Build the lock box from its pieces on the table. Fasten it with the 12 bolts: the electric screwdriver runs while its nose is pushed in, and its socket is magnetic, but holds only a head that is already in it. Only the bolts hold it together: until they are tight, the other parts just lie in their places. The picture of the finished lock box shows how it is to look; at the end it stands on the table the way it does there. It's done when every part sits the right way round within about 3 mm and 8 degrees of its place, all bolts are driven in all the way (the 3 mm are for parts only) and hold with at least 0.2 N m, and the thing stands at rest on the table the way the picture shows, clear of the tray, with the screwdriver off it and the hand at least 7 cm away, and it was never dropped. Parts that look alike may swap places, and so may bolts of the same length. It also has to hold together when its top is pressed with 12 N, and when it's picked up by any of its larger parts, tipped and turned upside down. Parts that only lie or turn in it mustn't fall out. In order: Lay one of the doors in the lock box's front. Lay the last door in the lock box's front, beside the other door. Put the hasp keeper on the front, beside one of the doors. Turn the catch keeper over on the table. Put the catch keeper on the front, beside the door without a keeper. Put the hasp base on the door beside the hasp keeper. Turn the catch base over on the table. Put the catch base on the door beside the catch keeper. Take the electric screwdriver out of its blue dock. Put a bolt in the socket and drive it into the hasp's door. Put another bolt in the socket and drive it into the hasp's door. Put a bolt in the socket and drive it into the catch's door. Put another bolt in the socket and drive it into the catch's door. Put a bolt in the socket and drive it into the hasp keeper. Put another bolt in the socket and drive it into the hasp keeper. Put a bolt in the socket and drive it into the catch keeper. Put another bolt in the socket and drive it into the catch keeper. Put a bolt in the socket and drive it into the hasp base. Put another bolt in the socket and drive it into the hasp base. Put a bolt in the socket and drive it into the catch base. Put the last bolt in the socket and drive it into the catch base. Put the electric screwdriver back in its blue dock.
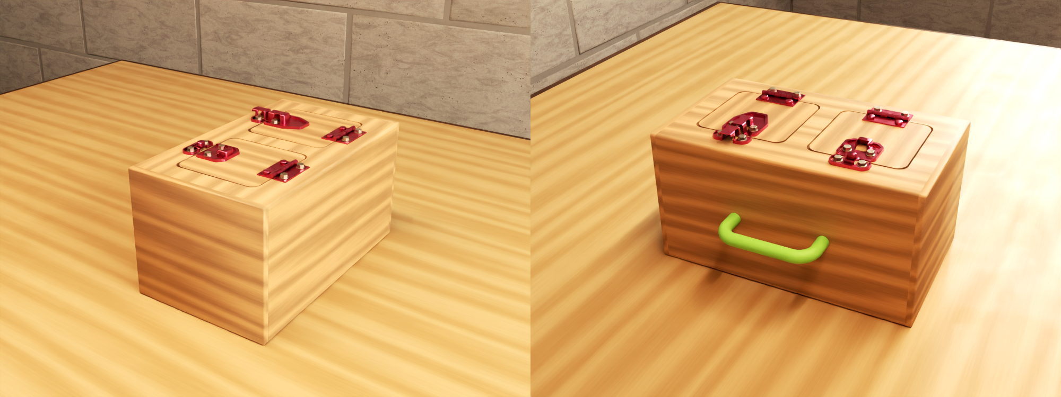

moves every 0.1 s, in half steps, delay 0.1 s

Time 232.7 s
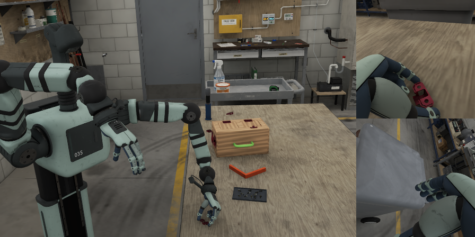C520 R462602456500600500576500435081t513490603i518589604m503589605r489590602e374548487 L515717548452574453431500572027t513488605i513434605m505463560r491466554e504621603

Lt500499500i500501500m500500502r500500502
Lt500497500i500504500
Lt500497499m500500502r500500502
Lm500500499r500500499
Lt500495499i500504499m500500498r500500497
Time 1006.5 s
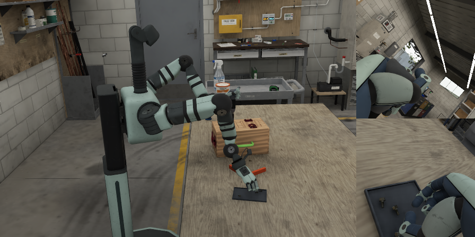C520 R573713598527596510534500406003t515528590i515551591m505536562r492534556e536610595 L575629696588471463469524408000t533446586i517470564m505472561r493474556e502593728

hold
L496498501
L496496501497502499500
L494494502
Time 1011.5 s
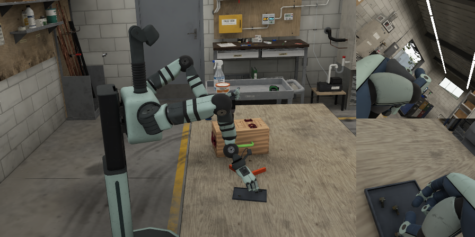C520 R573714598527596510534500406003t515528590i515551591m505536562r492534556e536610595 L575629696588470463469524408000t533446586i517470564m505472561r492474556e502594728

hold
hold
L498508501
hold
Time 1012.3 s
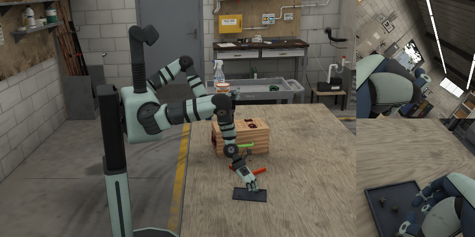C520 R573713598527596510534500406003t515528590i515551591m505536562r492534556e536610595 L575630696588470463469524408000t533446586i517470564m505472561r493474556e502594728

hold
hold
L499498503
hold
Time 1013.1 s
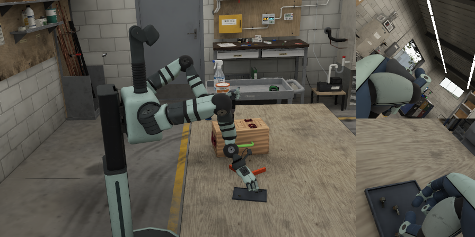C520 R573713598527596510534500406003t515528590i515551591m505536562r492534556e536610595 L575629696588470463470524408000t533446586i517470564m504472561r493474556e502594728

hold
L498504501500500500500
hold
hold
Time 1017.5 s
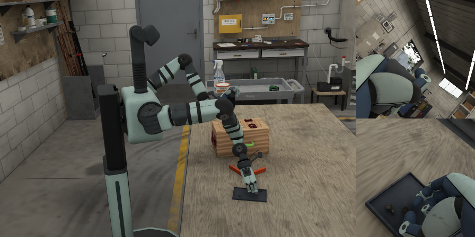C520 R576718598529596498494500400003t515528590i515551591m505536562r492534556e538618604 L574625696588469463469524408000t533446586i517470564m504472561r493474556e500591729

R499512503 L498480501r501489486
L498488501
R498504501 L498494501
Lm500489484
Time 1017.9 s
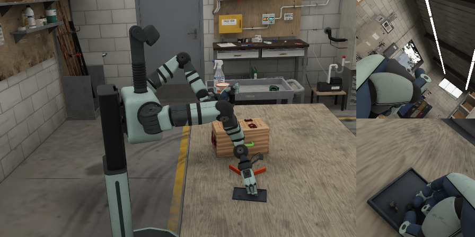C520 R576720599529596498491500400003t515529590i515551591m505536562r492534556e539621606 L574622696588469463469524408000t533446586i516470564m504472561r493474556e499590731

Rt500500501
hold
Ri499500501
hold
Lm501489484
hold
R497502499t499499501
Ri500499500
Rt500503499i501497499m500500499r500500499 Li501493478
Rt500506497i501494497m500500497r500500497
Rt501508496i501493496
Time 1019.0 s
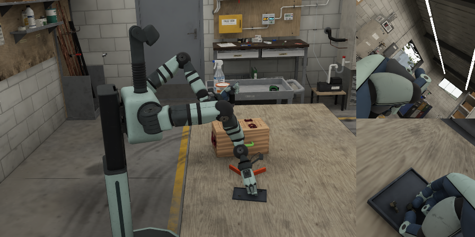C520 R576720599529596498491500400002t515529590i515549591m505536562r492534556e539621606 L574622696588469463469524408000t533446586i516470564m505472561r493474556e499590731

Rt500499501i500501501m500500501r500500501
Ri499503502m500500502
Rt500499501i500500501 Lr501489485
Rt500502499i500497499m500500499r500501499
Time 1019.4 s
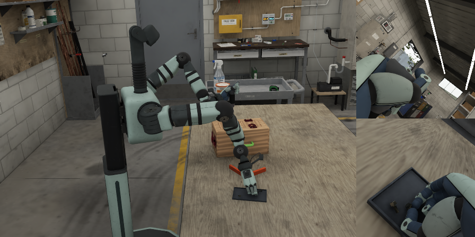C520 R576720599529596498491500400000t515532589i516547590m505536561r492534555e539621606 L574622696588469463469524408000t533446586i517470564m505472561r493474556e499590731

Rt500503499i501496499m500500497r500500497
Rt500504499i501496499
Rt500502500i500498500m500500497r500500498
Rt500503499i500497499r500500498
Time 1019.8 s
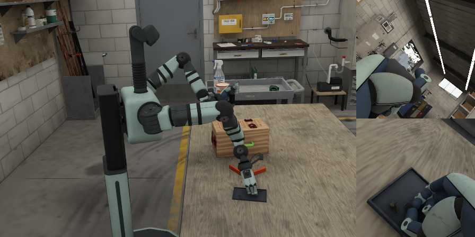C520 R576720599529596498491500400000t515533589i516545590m505536559r492534553e539621606 L574622696588469463469524408000t533446586i517470564m505472561r493474556e499590731

Rt500504499i500496498m500500498r500500498
Ri501495498m500500498r500500498
Rt501505498m500500498r500501498
Rt501506498i501494497m500500498
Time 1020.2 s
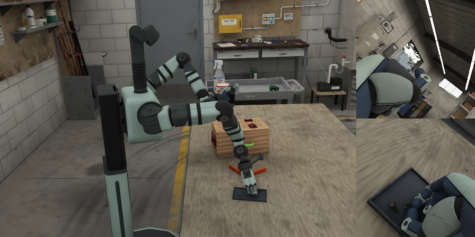C520 R576720599529596498491500400000t515533589i516545591m505536557r492534551e539621606 L574622696588469463469524408000t533446586i517470564m505472561r493474556e499590731

Rt501506497i501493496m500501498r500501498
hold
R497496499m500501498r500501498
R497490499t500504498i501495497
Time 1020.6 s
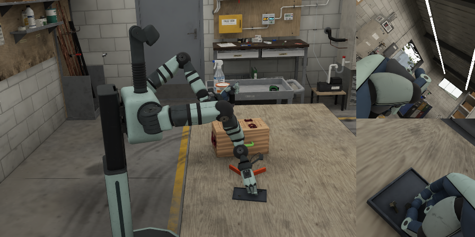C520 R576720599529596497491500400000t515533589i516545591m505537554r492535548e539621606 L574622696588469463469524408000t533446586i517470564m505472561r493474556e499590731

R497486499t500505498
R498484501i501494497
R499484503t500506497e497490511
R498488501t501506497 Le501502497
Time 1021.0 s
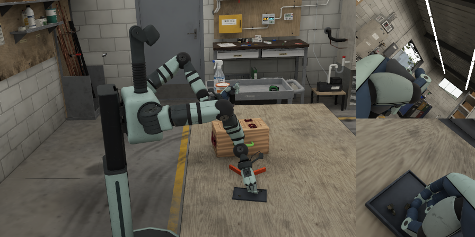C520 R576718598529596498491500400000t515534589i516545591m505538553r492536547e538619606 L574622696588469463469524408000t533446586i517470564m505472561r493474556e498590731

R496492501t501507497i502493496
R498494501
hold
Lr500489486
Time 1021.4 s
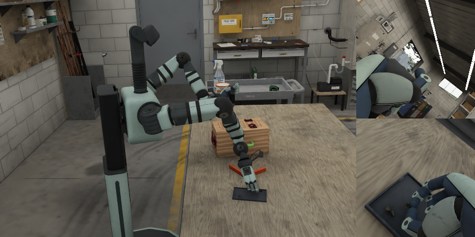C520 R576717599529596498491500400000t515534590i520544592m505538553r492536547e538618606 L574622696588469463469524408000t533446586i517470564m505472561r493474556e499589730

hold
Rt502507496 Li500493478
hold
Ri497493495 Lr501489486
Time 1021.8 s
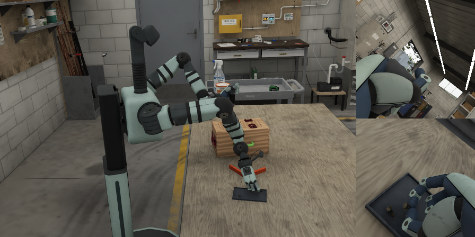C520 R576717599529596498491500400000t514534590i520544591m505538553r492536547e538618606 L574622696588469463469524408000t533446586i516470564m505472561r492474556e499589730

Lm500489484
hold
Rt503507496
hold
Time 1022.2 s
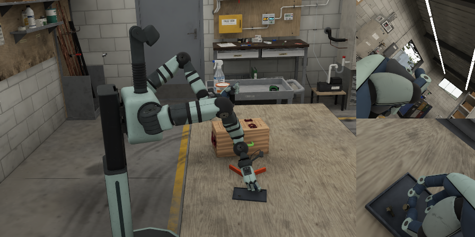C520 R576717599529596498491500400000t515534590i521543591m505538553r492536547e538618606 L574622696588469463469524408000t533446586i516470564m504472561r492474556e499589730

hold
hold
hold
Rt504507496
Li501493478
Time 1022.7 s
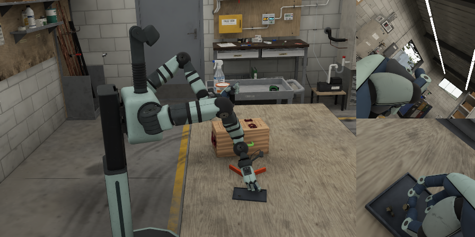C520 R576717599529596498491500400000t515534590i521543591m505538553r492536547e538618606 L574622696588469463469524408000t533446586i516470564m504472561r492474556e499589730

hold
hold
Lr502489486
hold
hold
Rt503508495
hold
hold
hold
hold
Lm501489484
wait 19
Lr501489486
hold
hold
hold
Lm500489484
hold
Li500493478
hold
R497496499 L496492501
R497494499 L497486499
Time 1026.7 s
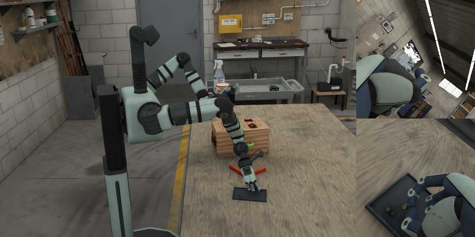C520 R576717599529596498491500400000t515533590i521543591m505538553r492536547e538617606 L574622696588469463469524408000t533446586i516470564m504472561r492474556e498589731

R496488501499500498500 L501476496
R496480501499496496500 L507466489
R496470501500492494500 L518456477
R496460499499486490500 L529448467
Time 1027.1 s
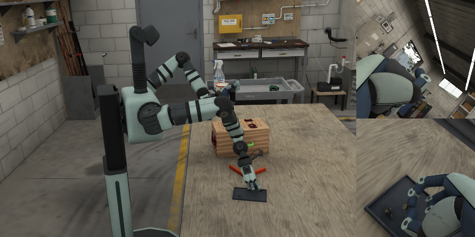C520 R576714599530595498492500400000t515533590i521543591m505538553r492536547e538616606 L575617695588469463469524408000t533446586i516470564m504472561r492474556e498589733

R494450500499482485500 L537444460
R493444498500478481500 L540442455
R495440497502474480500 L540440451
R496438499504474480500 L540438449i501493478
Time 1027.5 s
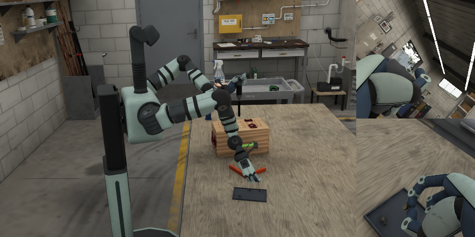C520 R576703599541591503507500400000t515533590i521543591m505538553r492536547e534604600 L584605686588470463470523408000t533446586i516470564m504472561r492474556e502597735

R496436501504474480500 L540440449
R494436502504474480500 L540442451
R497438503504474482500 L536448456
R497440503506474481500 L530454463e514508459
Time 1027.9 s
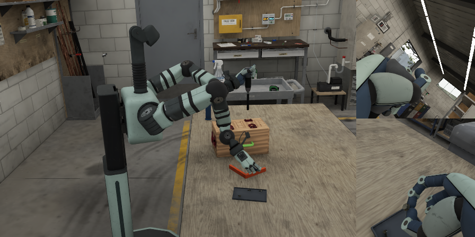C520 R576689599553584515527500404000t515533590i521543591m505538553r492536547e528594592 L594592675588470463469523408000t533446586i517470564m504472561r493474556e507603728

R496440501506476481500 L520466472
R496438501508476480500 L513476481
R496436501509474482500 L504488492
R496436501511474482500
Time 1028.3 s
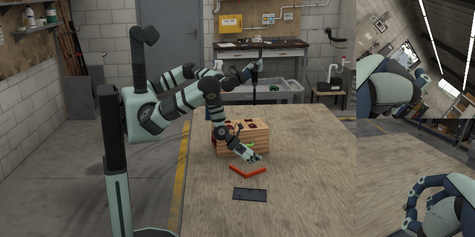C520 R576678600559576527542500409000t515533590i521543591m505538553r492536547e522588583 L598587670588470463469524408000t533446586i517470564m504472561r493474556e508603723

R498440501511474482500
R499444504511474484500 L496496501
R501454515512474485500
R503464527512472485500
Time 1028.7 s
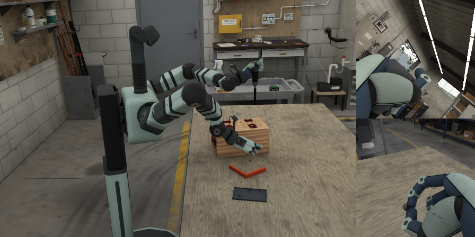C520 R576665600561566544558500419000t515534590i521543591m505538553r492536547e506590559 L598586669588470463469524408000t533446586i517470564m504472561r493474556e508603722

R505478540513472483500
R505488553514472485500
R506496557515474487500 Lm501489484
R505500559515474487500
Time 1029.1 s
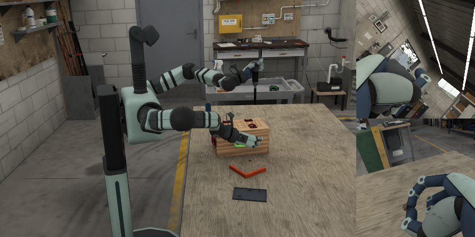C520 R578660610556552564575501434000t515534590i521543591m505538553r492536547e496610542 L598586669588470463469524408000t533446586i517470564m504472561r493474556e508603723

R505502559516474486500
R505500559517474488500
R507500559517472488500
R508502561518472490500
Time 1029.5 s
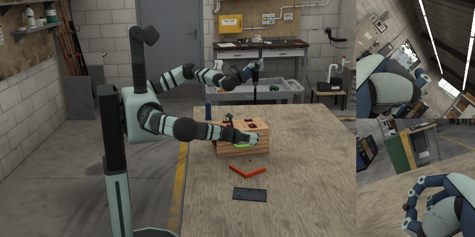C520 R579660621549541577584501446000t515534590i521543591m505538553r492536547e500615543 L598586669588470463469524408000t533446586i517470564m505472561r493474556e508603723

R508504561518472492500
R508502561518474492500
R508502561521474493500
R508500561521474493500
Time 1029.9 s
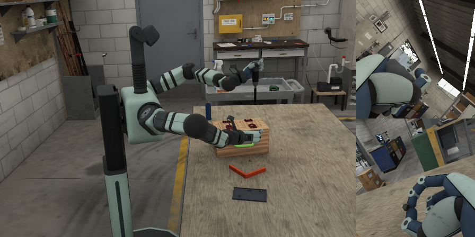C520 R582660636533525591594500466000t515534590i521543591m505538553r492536547e513615552 L598586669588470463469524408000t533446586i517470564m505472561r493474556e508603723

R506500561520474496500
R504500562520474496500
R504500562520474497500
R506500561520474497500
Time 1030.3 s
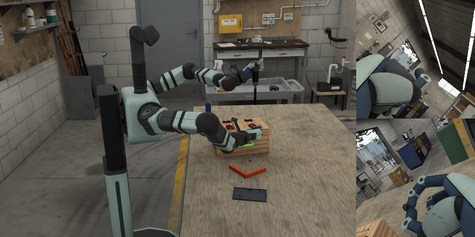C520 R583660648517512598599500483000t515534590i521543591m505538553r492536547e520617559 L598586669588470463469524408000t533446586i517470564m505472561r493474556e508603722

R508500561520474497500
R508502561521474499500
R508502563520474502500
R508502563520476502500
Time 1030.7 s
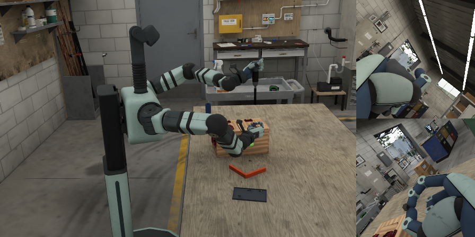C520 R585661662495495600600501505000t515534590i521543591m505538553r492536547e531626573 L598586669588470463469524408000t533446586i517470564m505472561r493474556e508603722

R508500556518478502500
R508502548513482502500 Lr501489485
R503500535511486501500
R499498523507492502500
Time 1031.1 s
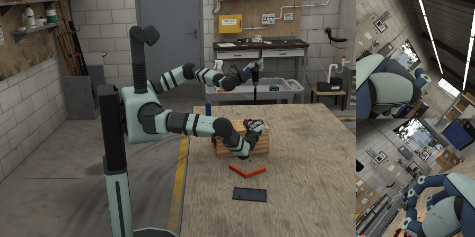C520 R587661673480483596598500521000t515534590i521543591m505538553r492536547e535634584 L598586669588470463469524408000t533446586i517470564m505472561r493474556e508603722

R497498511503496501500
hold
hold
hold
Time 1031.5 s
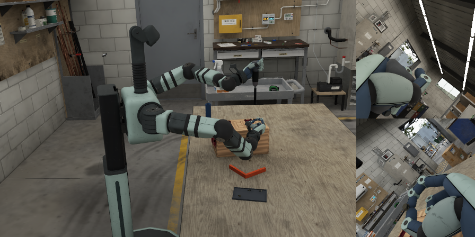C520 R587661675477481595597501523000t515534590i521543591m505538553r492536547e536635585 L598586669588470463469524408000t533446586i517470564m505472561r493474556e508603722

Lm500489484
Li500493478
hold
hold
hold
hold
hold
hold
hold
hold
hold
Li501493478r501489486
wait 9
Lm501489484
hold
hold
hold
L496502501501502502500
R496496501496498501500 L494512500501506502500
R496496501493498504500 L493524498500512500500
R497496499489496506500 L493534498500516500500
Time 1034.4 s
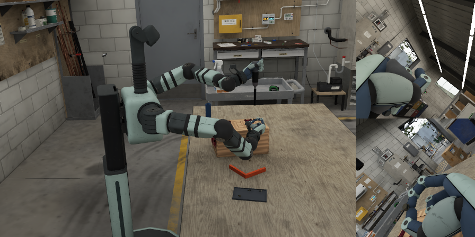C520 R587661675477482596597501524000t515534590i521543591m505538553r492536547e536634585 L598588669587470461467524409000t533446586i517470564m505472561r492474556e508603723

R497498497486494509500 L491546497502520499500
R497498497480492511500 L490552495502520499500
R496496499480492511500 L492548494501518502500
R496496499480492511500 L492538496501512502500
